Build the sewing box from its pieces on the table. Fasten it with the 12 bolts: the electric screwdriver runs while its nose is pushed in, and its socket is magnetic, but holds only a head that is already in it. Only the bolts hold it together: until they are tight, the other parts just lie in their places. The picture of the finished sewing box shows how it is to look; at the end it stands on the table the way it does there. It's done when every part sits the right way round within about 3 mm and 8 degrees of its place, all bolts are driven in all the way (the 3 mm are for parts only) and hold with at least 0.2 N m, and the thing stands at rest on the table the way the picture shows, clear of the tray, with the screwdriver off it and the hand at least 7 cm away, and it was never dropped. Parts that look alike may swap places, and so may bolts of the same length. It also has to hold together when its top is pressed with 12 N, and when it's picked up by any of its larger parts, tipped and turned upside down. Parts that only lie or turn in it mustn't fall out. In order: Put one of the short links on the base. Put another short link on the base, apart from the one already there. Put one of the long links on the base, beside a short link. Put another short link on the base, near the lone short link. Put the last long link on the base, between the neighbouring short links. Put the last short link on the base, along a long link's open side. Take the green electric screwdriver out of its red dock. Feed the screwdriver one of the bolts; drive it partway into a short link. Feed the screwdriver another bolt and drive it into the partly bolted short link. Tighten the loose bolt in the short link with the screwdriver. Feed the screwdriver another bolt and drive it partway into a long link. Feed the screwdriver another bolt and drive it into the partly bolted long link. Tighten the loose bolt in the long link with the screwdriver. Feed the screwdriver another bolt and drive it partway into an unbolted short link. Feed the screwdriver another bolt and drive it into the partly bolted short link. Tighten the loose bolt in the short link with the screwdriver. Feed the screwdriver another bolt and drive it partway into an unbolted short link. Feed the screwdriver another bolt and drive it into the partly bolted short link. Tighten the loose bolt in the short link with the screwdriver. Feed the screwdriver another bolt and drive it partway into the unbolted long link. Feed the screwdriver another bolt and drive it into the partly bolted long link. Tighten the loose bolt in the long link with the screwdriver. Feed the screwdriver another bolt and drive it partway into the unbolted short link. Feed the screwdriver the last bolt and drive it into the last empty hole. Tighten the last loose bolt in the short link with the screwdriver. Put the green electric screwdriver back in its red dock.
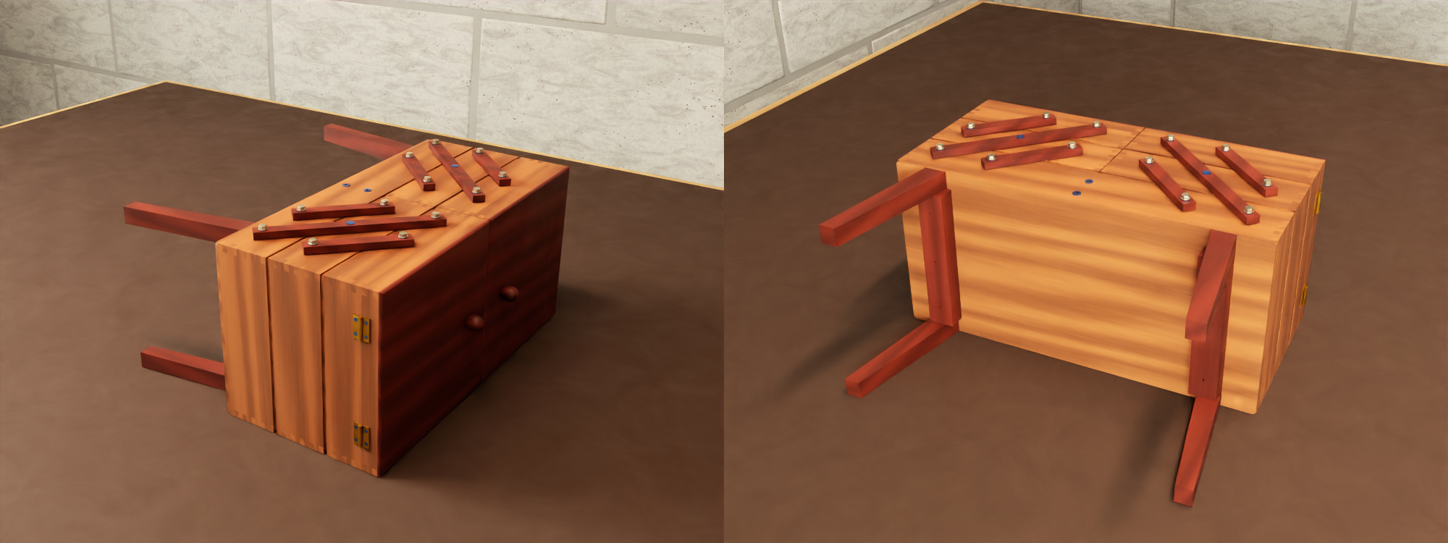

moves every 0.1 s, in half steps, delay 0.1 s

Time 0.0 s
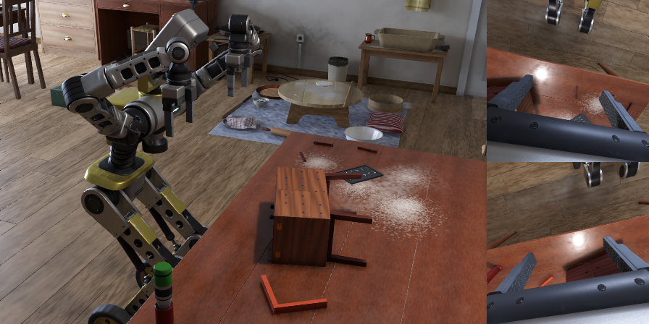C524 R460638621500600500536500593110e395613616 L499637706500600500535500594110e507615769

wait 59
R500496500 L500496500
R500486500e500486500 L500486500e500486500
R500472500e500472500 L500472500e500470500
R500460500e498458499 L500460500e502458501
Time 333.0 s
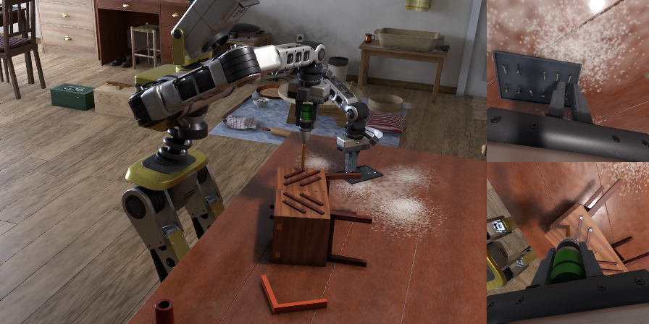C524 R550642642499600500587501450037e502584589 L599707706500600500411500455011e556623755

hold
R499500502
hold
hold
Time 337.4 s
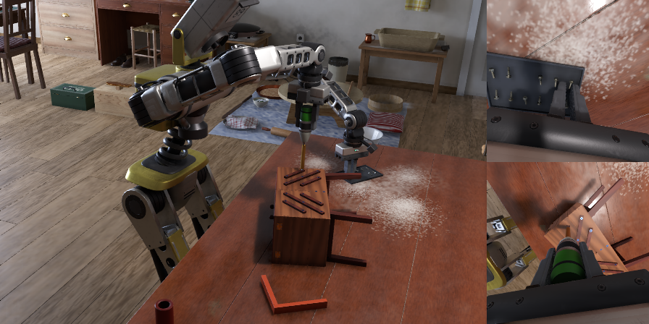C524 R550643642499600499587500450037e502585589 L599715706500600500411500455009e557625753

hold
hold
hold
hold
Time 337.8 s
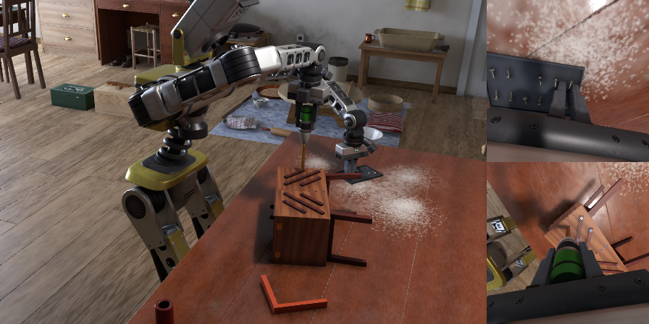C524 R550643642499600499587500450037e502585589 L599715706500600500411500455009e556625753

L500502500500500500491
hold
hold
hold
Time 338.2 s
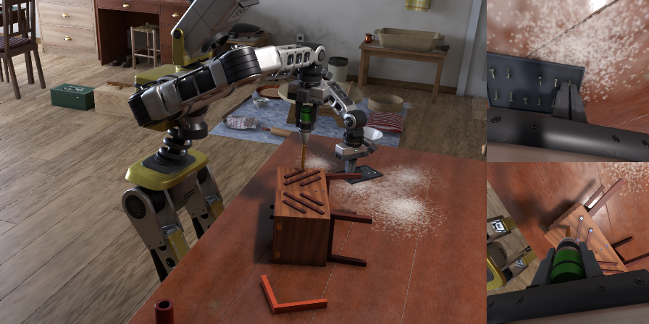C524 R550644642499600499587500450037e502585589 L599715706500600500411500454001e556625753

hold
hold
hold
R500502500
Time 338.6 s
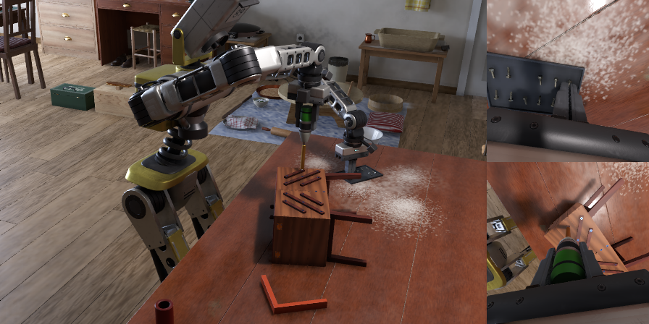C524 R550644642499600499587500450037e502585589 L599715706500600500411500455001e556625753

hold
R502500501
hold
hold
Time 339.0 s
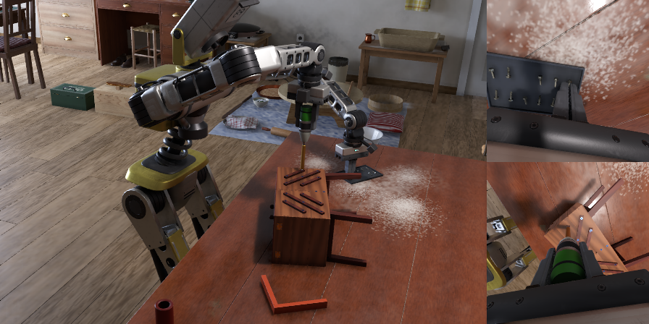C524 R550643642499600499587500450037e502584589 L599715706500600500411500455001e556625753

hold
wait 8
R502502501500498500500
R502502501500492500500
R500498500501488498500
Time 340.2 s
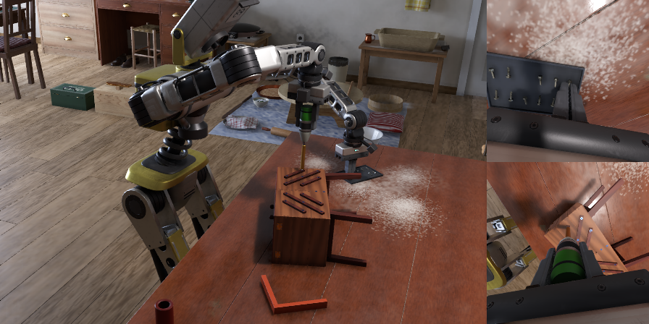C524 R550643642499600499587500451037e502585589 L599715706500600500411500455001e556625753

R500490500
R502482501
hold
hold
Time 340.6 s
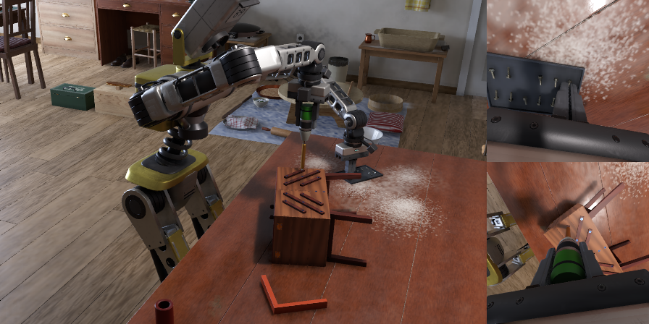C524 R550641642500600500589500455037e501584589 L599715706500600500411500455001e556625753

hold
hold
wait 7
R500496500 L500500500
R500492500 L500494500
